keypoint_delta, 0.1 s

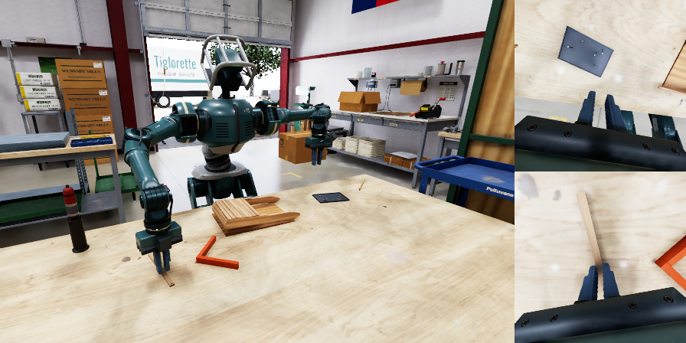R -264 490 649, 0 100 -1, 78 0 63, 10. L 281 340 1228, -1 100 0, -91 -1 -41, 18. Base. Camera 512, 0 30 95, 100 -1 0

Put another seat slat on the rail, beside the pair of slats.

R500500500490500492509500507 B500500500
